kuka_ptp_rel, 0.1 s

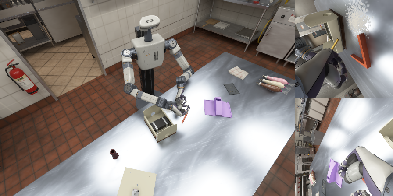R joints 64 15 -54 61 88 -45 80, 727 62 180, -5 99 -10, 79 -3 -62, 0, tips 18 32 122, 22 44 123, 5 41 122, -10 39 75, -21 37 73. L joints 33 25 -40 110 18 -58 -56, 632 92 96, 86 25 -45, -19 96 18, 0, tips 17 -39 106, 19 -52 108, 7 -44 70, -9 -41 62, -21 -40 56. Torso joints 607. Base. Camera 1259 -408 1075, -64 18 -75, 34 94 -7

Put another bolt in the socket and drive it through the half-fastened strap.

R: PTP_REL {A1 0.39, A2 -0.07, A3 -0.31, A4 0.36, A5 -1.40, A6 0.89, A7 1.69}
